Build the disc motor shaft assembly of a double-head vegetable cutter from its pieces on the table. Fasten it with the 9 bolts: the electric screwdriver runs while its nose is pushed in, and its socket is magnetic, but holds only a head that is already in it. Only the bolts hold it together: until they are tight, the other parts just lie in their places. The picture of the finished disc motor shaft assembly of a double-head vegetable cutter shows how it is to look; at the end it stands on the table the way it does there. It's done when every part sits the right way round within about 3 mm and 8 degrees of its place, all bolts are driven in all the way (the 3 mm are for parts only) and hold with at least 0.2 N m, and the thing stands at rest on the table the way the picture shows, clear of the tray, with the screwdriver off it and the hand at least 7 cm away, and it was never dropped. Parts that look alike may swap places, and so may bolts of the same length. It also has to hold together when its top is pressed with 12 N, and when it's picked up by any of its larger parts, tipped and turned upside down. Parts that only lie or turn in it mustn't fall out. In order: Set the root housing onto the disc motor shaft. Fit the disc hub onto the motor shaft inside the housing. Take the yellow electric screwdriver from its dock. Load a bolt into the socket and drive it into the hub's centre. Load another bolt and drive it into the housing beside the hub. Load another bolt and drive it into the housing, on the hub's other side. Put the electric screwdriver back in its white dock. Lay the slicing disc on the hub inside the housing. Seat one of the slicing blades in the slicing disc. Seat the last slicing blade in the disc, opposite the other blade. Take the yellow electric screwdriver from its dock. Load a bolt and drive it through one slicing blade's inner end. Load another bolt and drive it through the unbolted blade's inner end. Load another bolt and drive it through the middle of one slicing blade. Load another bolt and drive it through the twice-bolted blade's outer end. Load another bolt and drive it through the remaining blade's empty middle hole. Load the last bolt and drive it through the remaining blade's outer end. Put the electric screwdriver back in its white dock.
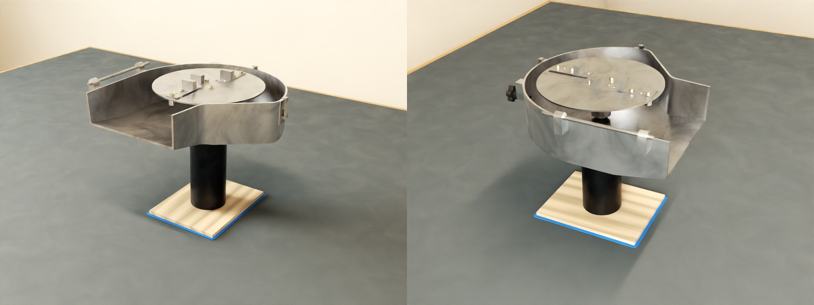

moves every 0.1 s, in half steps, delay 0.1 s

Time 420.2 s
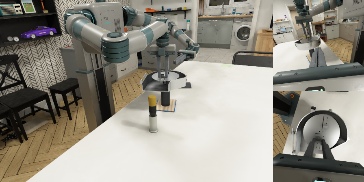C524 R533591491500600501596501471028e479532426 L562590552431516429428500569002e572544669

R497448500
R496448501
R496464501
hold
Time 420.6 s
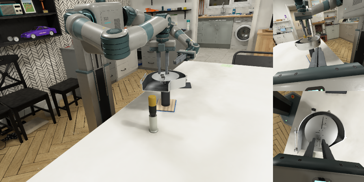C524 R533584491500600501596500471028e480528426 L562590552431515429428500569002e572544669

R497494500
hold
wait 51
R495498494500494500503
R491498482500482500500
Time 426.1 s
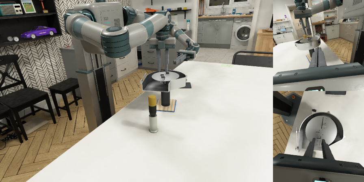C524 R533582491500600501596501471028e480527426 L562590552431516429428500569002e572544669

R485498467500466500505
R480496450500450500500
R474496439500440500505
R472494433500436500500
